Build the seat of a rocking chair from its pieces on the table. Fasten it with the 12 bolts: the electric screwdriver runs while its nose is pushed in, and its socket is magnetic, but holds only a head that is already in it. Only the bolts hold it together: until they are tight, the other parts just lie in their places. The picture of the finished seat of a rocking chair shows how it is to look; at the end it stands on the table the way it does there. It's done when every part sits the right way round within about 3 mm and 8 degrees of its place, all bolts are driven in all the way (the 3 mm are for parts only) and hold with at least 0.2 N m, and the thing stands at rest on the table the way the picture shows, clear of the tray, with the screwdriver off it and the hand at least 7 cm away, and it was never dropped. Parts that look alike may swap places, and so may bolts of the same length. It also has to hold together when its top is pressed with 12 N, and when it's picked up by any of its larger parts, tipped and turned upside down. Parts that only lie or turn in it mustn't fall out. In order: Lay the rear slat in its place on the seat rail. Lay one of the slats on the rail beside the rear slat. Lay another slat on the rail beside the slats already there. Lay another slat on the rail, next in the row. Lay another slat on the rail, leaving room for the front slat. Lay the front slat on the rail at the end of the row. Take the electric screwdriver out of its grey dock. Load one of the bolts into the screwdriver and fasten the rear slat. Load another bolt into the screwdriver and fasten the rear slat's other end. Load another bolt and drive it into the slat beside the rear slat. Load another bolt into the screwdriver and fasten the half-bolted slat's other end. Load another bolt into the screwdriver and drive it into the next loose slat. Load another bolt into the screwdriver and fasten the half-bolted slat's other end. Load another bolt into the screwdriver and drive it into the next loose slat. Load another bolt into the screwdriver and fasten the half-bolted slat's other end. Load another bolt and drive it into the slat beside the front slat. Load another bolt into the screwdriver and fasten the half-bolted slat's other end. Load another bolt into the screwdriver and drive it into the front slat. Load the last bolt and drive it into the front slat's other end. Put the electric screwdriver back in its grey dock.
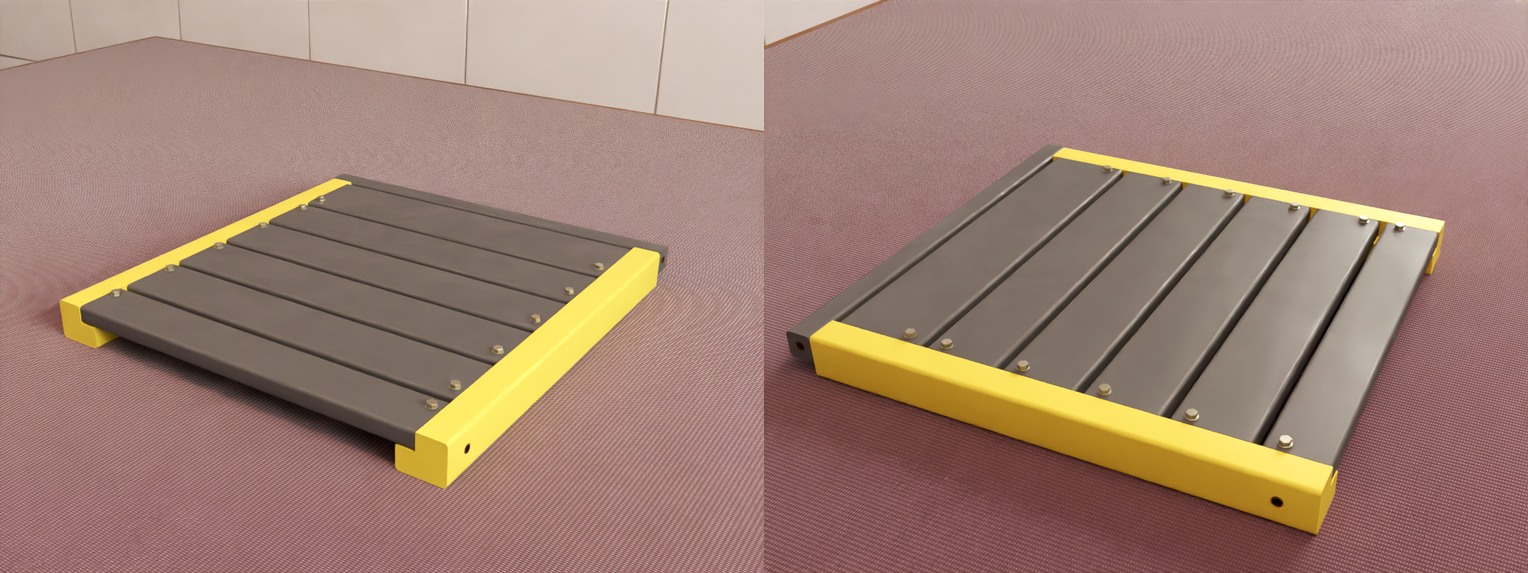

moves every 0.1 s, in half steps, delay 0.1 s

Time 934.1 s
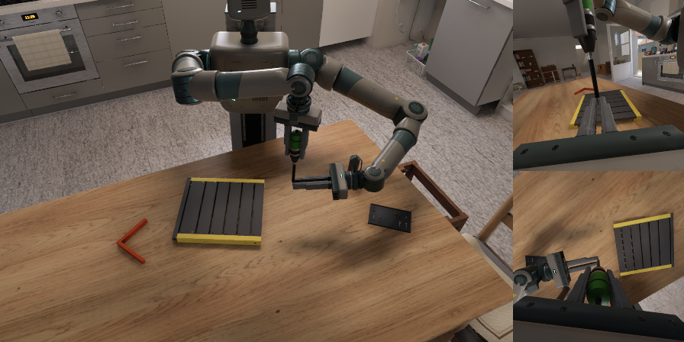C546 R525705466500600500407500537037e445655491 L525739467401512502502500600009e638719537

R466504495 L585526491525486468500
R437510486 L598536488537482454500
R406516476 L602542486542478444500
R387522468 L602544486544476442500
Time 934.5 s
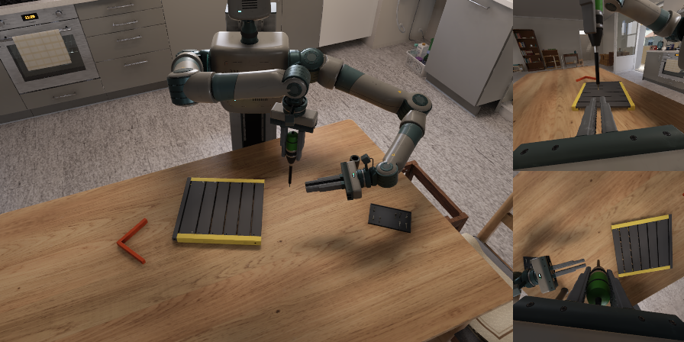C546 R518706465500600500407500536037e436657489 L540744465405530498493484599009e642710543

R379530463e397524487 L604544485544472440500
R381532464 L604544485542470440500
R385532466 L606544487540466440500
R387530468 L606544489536464441500
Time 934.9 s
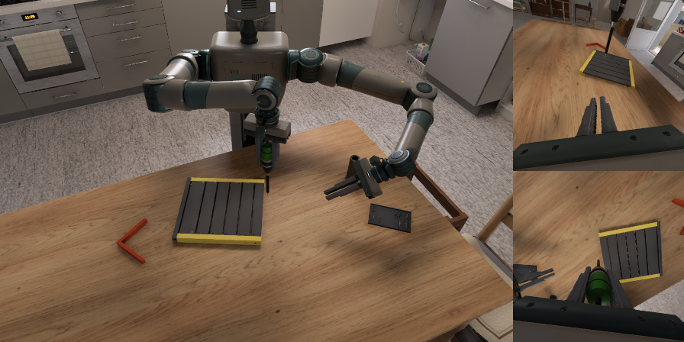C546 R498712458501600500407500537037e417661487 L558752462421562496469466589009e644701544

R383530468 L605542493534460441500e497464488
R379530465 L605540493530456441500
R375534465 L607540491526454440500
R375532465 L608540487522452440500
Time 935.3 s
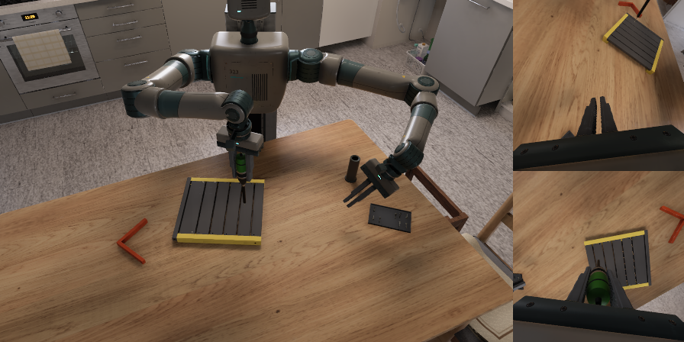C546 R478718452501600500407500536037e400667489 L577760460448585495437466570009e644696543

R377532463e418528520 L608538485520452442500
R377532463 L606540487518452442500
R377530465 L604546491518452444500e478490456
R390536473 L583552494515460453500
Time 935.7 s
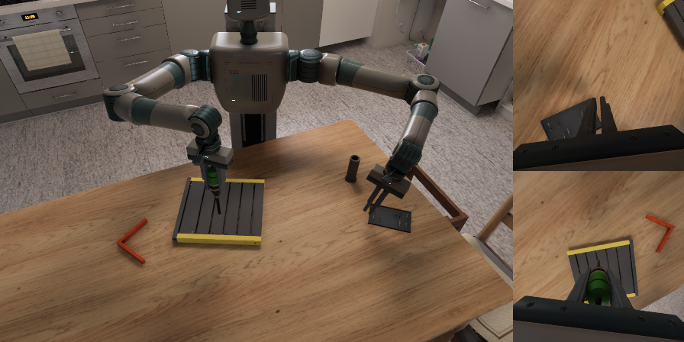C546 R457724445501600501407500536037e385672493 L596767458481598496412485544009e641694538

R413546481 L550556499509474469500
R447550491 L522548502
R474540495 L506530503501496492500
R492524499
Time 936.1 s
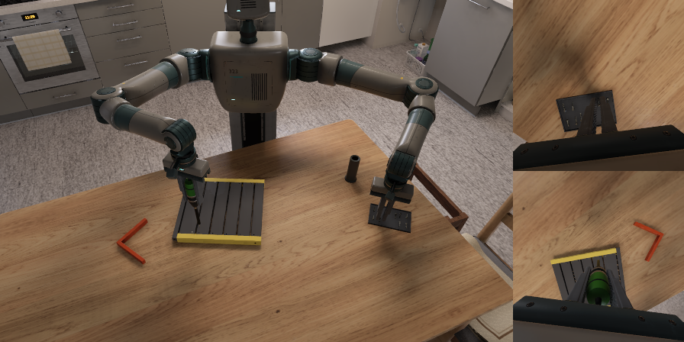C546 R443733441501600501407500537037e377677495 L605776457499600500405499530009e639695535

L498502502
R498502502
L498496502
hold
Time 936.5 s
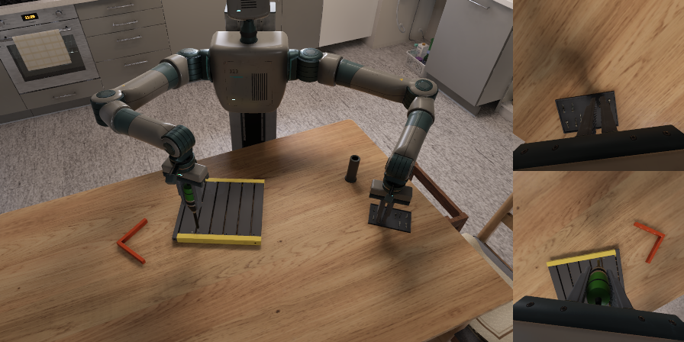C546 R443735441500600500407500536037e377678495 L605777457500600500404500529009e639695534

hold
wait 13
R498502502
R498506502
R498508504
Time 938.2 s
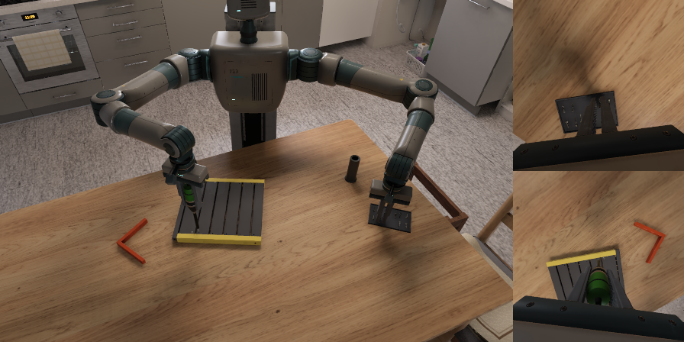C546 R443736441500600500407500537037e377678495 L605777457500600500404500530009e639695534

R498508504
R498506504
R498506502
R500506502
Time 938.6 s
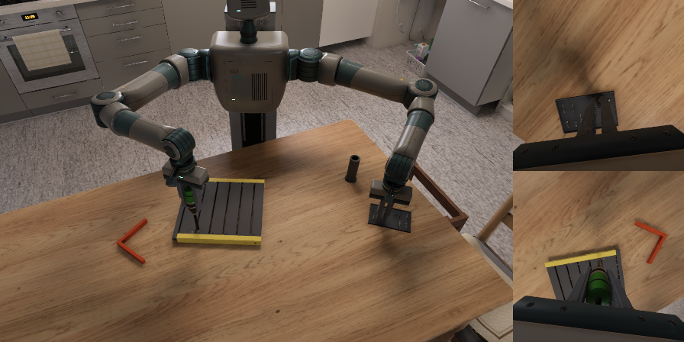C546 R443738441500600500407500537037e377679495 L605777457500600500404500530009e639695534

R500506502
R500506502
R498504504
R498504504
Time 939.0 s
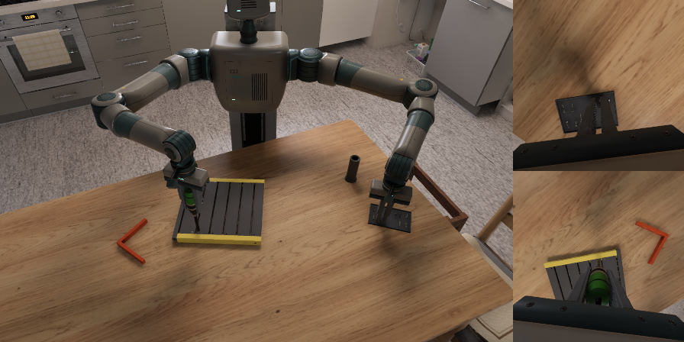C546 R443740441500600500407500536037e377680495 L605777457500600500404500530009e639695534

R498506504
R498508502
R498508502
R498506502
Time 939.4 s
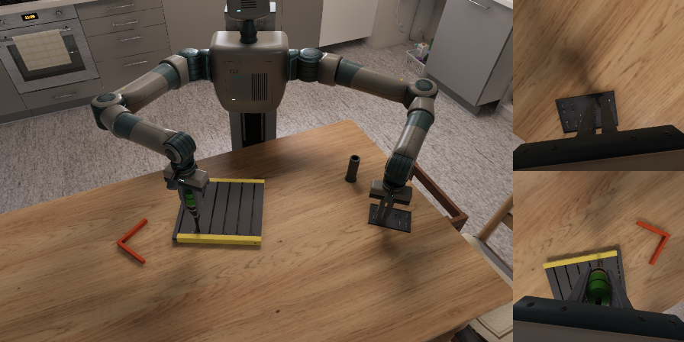C546 R443741441501600500407500537037e376681495 L605777457500600500404500530009e639695534

R498510502
R498510502
hold
hold
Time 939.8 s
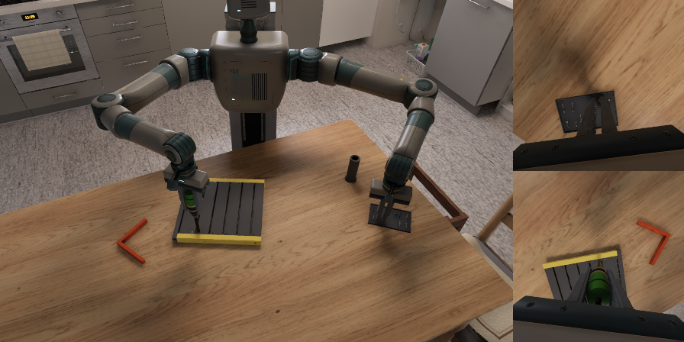C546 R443742441500600500407500537037e377681495 L605777457500600500404500530009e639695534

hold
hold
hold
hold
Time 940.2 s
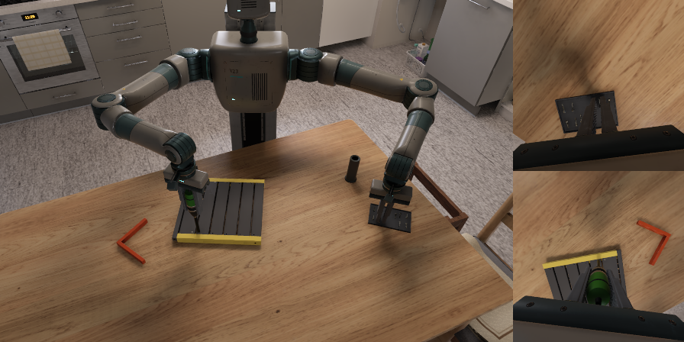C546 R443742441500600500407500537037e377681495 L605777457500600500404500530009e639695534

Re507550493
R498508502
R498510504
R498508504
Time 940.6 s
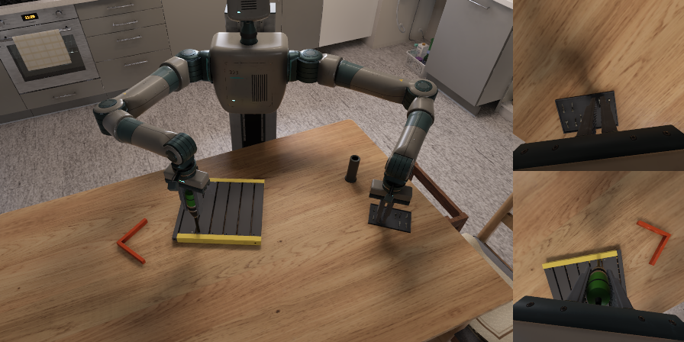C546 R443742441500600500407500536037e377687494 L605777457500600500404500530009e639696534

hold
R500510504
hold
R498510502
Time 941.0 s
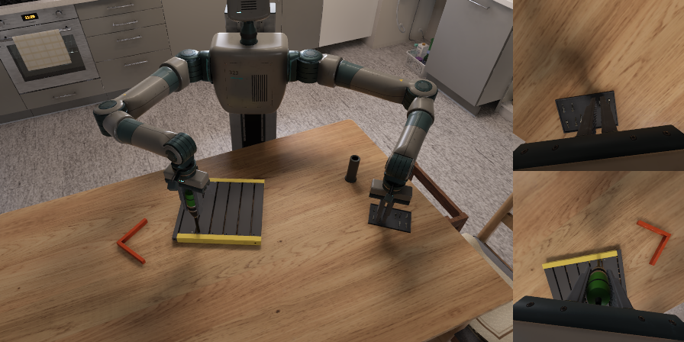C546 R443742441500600500407500536037e377687494 L605777457500600500404500530009e639696534

R498510502
hold
hold
hold
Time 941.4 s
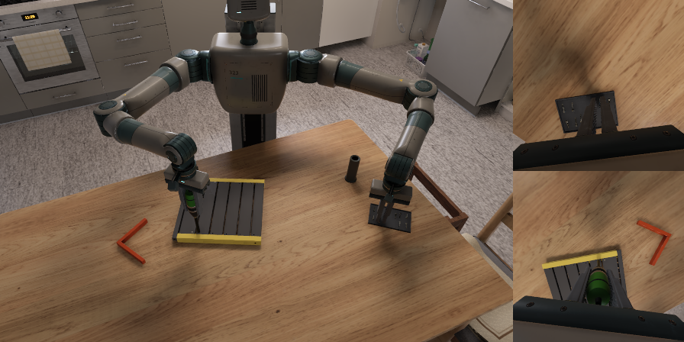C546 R443742441500600500407500536037e377687494 L605777457500600500404500530009e639696534

hold
hold
Re502518496 Le497490494
R498510504
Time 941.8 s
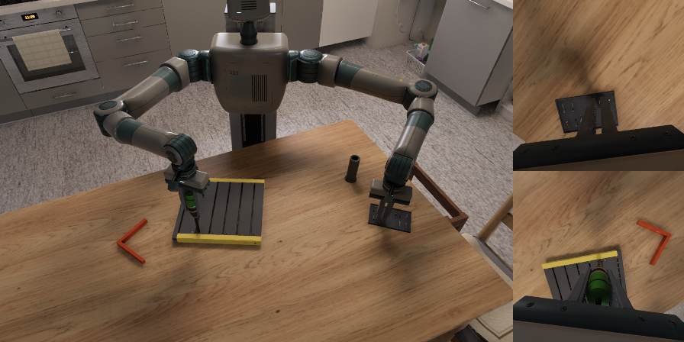C546 R443743441500600500407500536037e377688494 L605777457500600500404500530009e639696534

R498512504
hold
hold
hold
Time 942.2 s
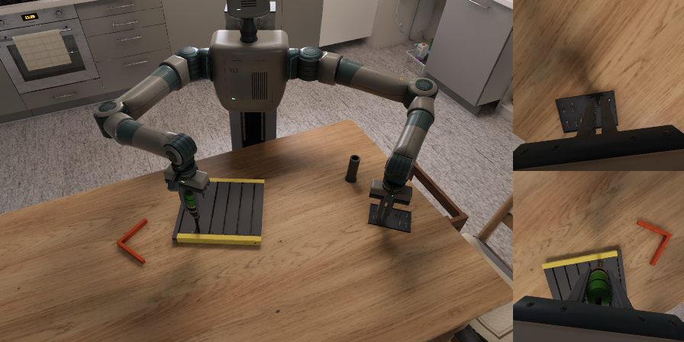C546 R443743441500600500407500536037e377689494 L605777457500600500404500530009e639695534

hold
hold
hold
hold
